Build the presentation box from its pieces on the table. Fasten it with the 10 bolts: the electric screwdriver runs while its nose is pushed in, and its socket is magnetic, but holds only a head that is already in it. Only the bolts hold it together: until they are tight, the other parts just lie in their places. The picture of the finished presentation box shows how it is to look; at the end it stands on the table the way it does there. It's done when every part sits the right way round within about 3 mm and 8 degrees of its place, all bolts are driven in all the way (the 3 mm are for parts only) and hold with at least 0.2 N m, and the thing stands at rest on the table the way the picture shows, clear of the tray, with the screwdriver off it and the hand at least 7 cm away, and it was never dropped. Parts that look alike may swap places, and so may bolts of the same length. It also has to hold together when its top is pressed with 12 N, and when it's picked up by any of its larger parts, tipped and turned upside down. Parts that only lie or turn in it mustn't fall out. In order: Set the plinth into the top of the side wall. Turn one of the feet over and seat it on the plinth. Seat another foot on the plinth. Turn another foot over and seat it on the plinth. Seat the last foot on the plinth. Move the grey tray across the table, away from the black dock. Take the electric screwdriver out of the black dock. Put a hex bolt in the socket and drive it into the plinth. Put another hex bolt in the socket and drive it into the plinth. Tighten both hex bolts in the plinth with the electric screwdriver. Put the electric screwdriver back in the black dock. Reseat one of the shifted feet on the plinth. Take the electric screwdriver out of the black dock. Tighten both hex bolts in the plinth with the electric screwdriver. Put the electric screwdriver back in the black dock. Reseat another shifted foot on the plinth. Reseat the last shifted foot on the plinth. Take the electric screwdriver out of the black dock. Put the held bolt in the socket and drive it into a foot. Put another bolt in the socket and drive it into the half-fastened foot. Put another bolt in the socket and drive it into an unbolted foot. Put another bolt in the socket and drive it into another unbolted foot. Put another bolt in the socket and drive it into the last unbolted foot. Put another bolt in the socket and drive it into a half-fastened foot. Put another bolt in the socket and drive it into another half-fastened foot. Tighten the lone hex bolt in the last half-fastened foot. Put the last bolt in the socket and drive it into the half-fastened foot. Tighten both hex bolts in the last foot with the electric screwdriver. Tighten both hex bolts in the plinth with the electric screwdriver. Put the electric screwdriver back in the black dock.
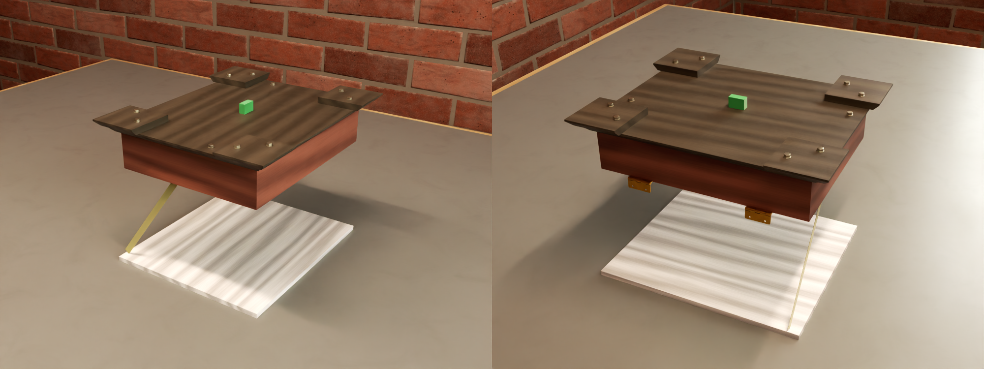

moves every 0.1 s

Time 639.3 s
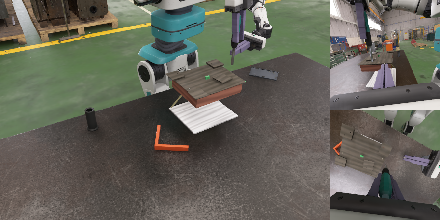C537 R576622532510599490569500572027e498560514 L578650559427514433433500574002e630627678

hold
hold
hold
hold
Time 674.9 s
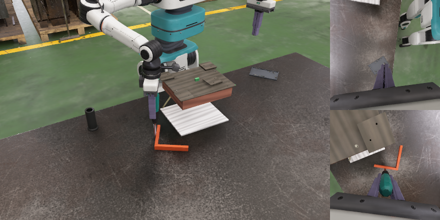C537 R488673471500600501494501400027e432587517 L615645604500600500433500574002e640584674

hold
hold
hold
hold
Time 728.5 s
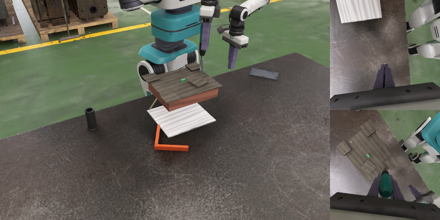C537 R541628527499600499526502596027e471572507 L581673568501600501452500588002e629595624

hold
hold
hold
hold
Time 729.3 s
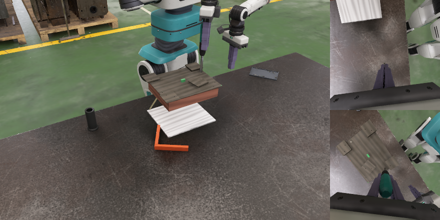C537 R541628527499600499526501596027e471572507 L581673568501600501452500588002e629595624

hold
hold
hold
hold
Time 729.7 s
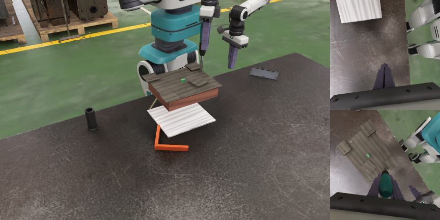C537 R541628527499600499526502596027e471572507 L581673568501600501452500588002e629595624

hold
hold
hold
hold
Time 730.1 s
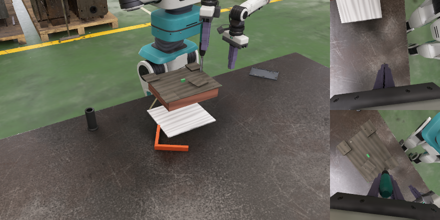C537 R541628527498600499526502596027e471572507 L581673568501600501452500588002e629595624

hold
hold
hold
hold
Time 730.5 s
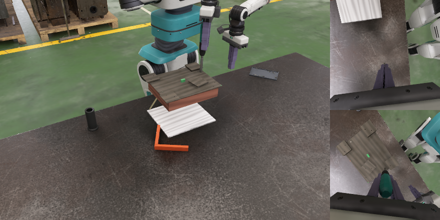C537 R541628527498600499526502596027e471572507 L581673568501600501452500588002e629595624

hold
hold
hold
hold
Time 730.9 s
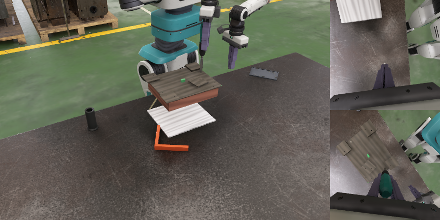C537 R541628527499600499526501596027e471572507 L581673568501600501452500588002e629595624

hold
hold
hold
R501499501
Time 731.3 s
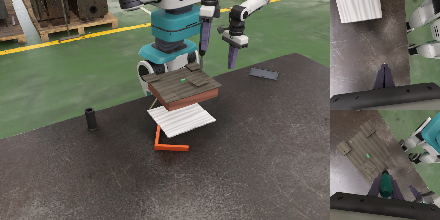C537 R541628527498600499526502596027e471572507 L581673568501600501452500588002e629595624

R501497501
R501494501
R501489501
R501486500
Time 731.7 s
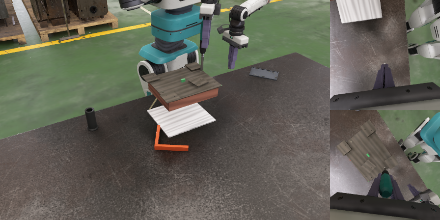C537 R542625528500600500526500596027e470571507 L581673568500600501452500588002e629595624

R499488498
R495491494
R489493489 L499500500
R480496480 L496500498
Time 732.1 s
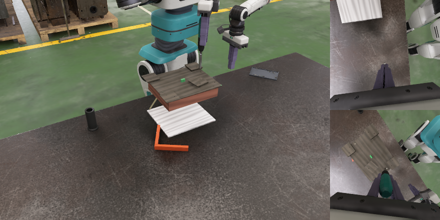C537 R538622524500600500526500596027e468571507 L581673568500600501452500588002e629595624

R472499472e468506503 L492500495
R468501468 L487500492
R467500467 L483500490
R467499467 L481500489
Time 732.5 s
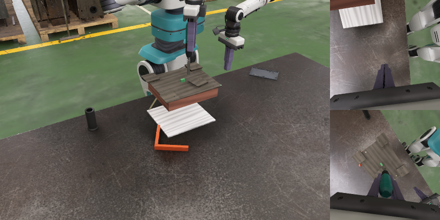C537 R524622510500600500526500596027e453574509 L575673564501600501452499588002e626596619

R468499469 L482500489
R478499479 L487500492
R489499490 L493500496499500501500
R495499495 L496500498
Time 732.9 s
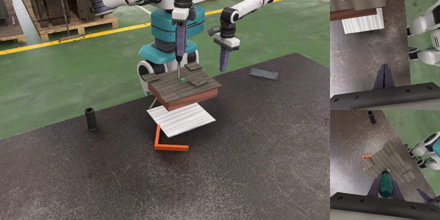C537 R516622501500600500526500596027e445577512 L570673561500600500452500588002e622596614

R495499495 L496500498
R494499494 L496500497
R494500494 L496500498
R494499494 L496500498
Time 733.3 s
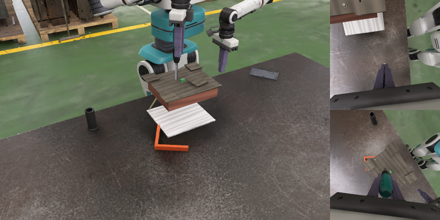C537 R513622499500600500526500596027e443578512 L568673560500600500452500587002e621597613

R496498495499499500500e501514498 L496500498
R495499495e506527495 L495500498
R494501496500501500500e505526496 L491500495e493497492
L484499491
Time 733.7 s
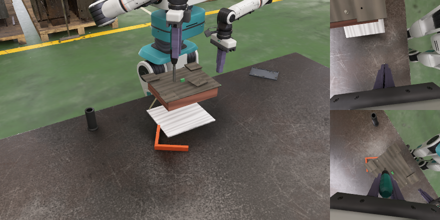C537 R511622497500600499527501596027e444587511 L565673558500600500452500588002e619596611

L485499492
L492500497
L499500499
hold
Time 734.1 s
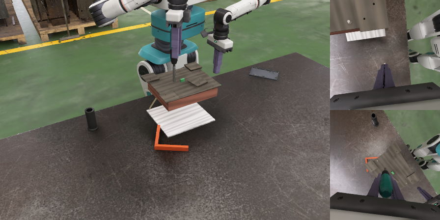C537 R511622497500600499527501596027e444587511 L562673556500600500452500588002e616596607

hold
hold
hold
hold
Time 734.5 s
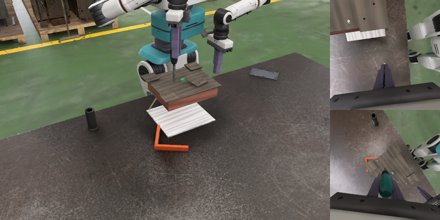C537 R511622497500600499527501596027e444587511 L562673556500600500452500588002e616596607

hold
hold
hold
hold
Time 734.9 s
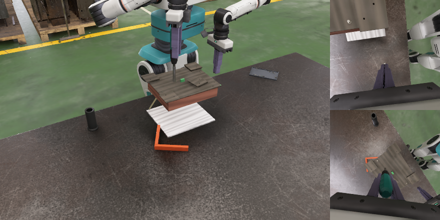C537 R511622497500600499527501596027e444587511 L562673556500600500452500588002e616596607

hold
hold
hold
hold
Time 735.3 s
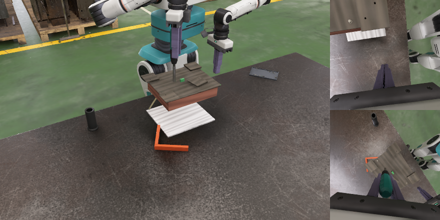C537 R511622497500600499527501596027e444587511 L562673556500600500452500588002e616596607

hold
hold
hold
hold
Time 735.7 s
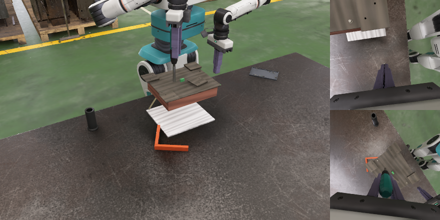C537 R511622497500600499527501596027e444587511 L562673556500600500452500588002e616596607

hold
hold
hold
hold
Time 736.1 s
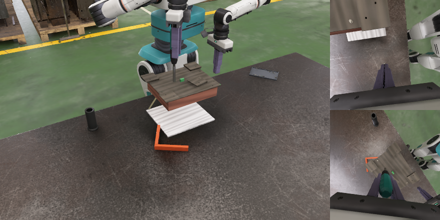C537 R511622497500600499527501596027e444587511 L562673556500600500452500588002e616596607

hold
hold
hold
hold
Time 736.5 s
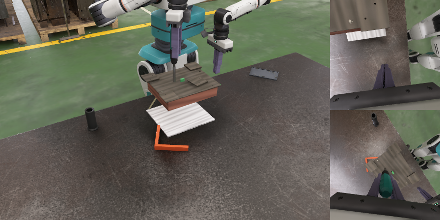C537 R511622497500600499527501596027e444587511 L562673556500600500452500588002e616596607

hold
hold
hold
hold
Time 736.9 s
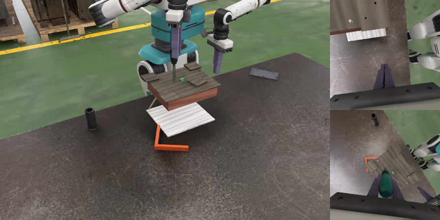C537 R511622497500600499527501596027e444587511 L562673556500600500452500588002e616596607

hold
hold
hold
hold
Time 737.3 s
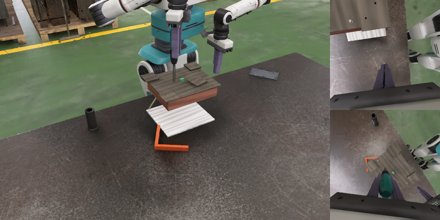C537 R511622497500600499527501596027e444587511 L562673556500600500452500588002e616596607

hold
hold
hold
hold
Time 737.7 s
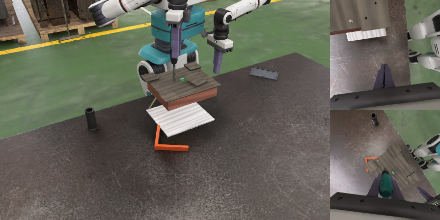C537 R511622497500600499527501596027e444587511 L562673556500600500452500588002e616596607

hold
hold
hold
hold
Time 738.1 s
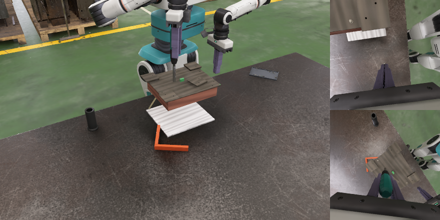C537 R511622497500600499527501596027e444587511 L562673556500600500452500588002e616596607

hold
hold
hold
hold
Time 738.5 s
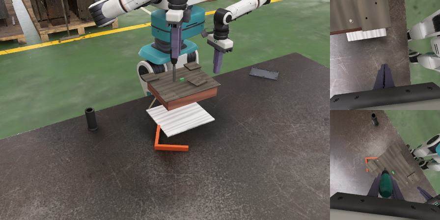C537 R511622497500600499527501596027e444587511 L562673556500600500452500588002e616596607

hold
hold
hold
hold
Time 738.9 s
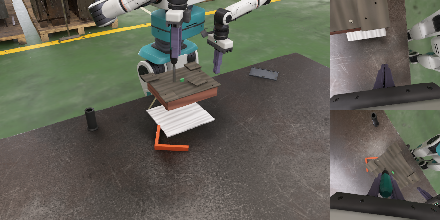C537 R511622497500600499527501596027e444587511 L562673556500600500452500588002e616596607

hold
hold
hold
hold
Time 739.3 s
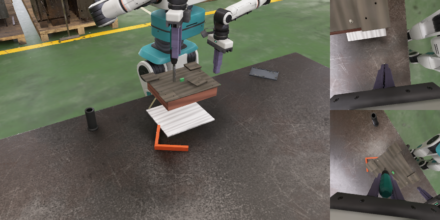C537 R511622497500600499527501596027e444587511 L562673556500600500452500588002e616596607

hold
hold
hold
hold
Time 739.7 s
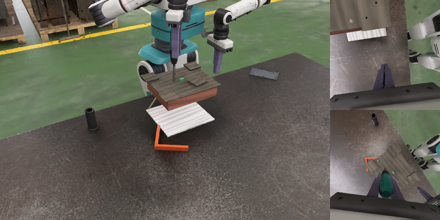C537 R511622497500600499527501596027e444587511 L562673556500600500452500588002e616596607

hold
hold
hold
hold
